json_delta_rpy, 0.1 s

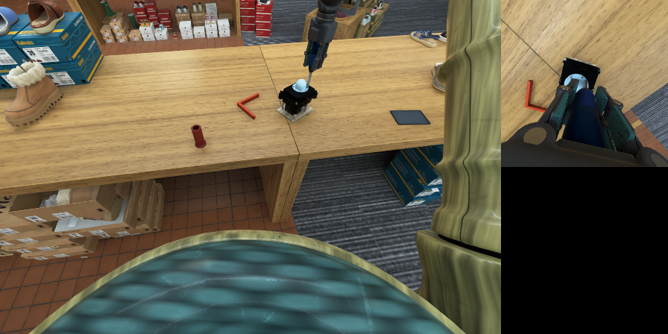R 959 -201 234, 1 2 -100, -75 -66 -2, 31. Base. Camera 122 3 657, 59 3 -81, 6 -100 0

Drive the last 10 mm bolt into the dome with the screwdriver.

{"arm": {"grip": 0.00}}
